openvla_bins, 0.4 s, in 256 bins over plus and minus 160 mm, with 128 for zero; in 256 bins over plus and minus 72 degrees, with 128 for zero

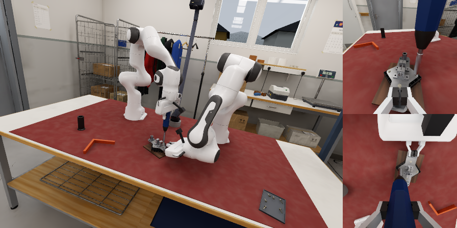R -26 13 989, -13 93 35, -54 23 -81, 34. L -9 177 968, -83 -11 54, 55 -22 80, 3. Camera 576, 13 -93 -35

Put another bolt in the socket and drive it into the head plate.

127 134 131 128 128 128 77 128 128 128 128 128 128 21
